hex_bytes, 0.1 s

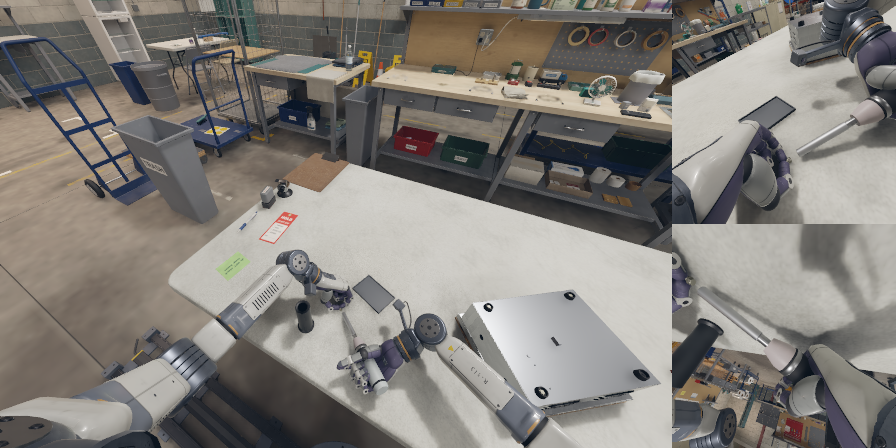R 16 638 182, -95 -23 -22, -17 96 -24, 0, tips 16 41 123, 17 49 125, 6 41 75, -10 40 73, -22 38 71. L 12 710 360, 13 93 -35, -93 0 -36, 0, tips 18 -40 106, 19 -54 107, 7 -44 65, -10 -42 58, -22 -41 53. Base. Camera 1466, 0 70 72, 100 0 0

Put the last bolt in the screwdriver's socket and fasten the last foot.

800800800800800800FFF8008008008008008008008008008008008008008008007FB80081A800800800FFF800800800800800800800800800800800800800800800800800800
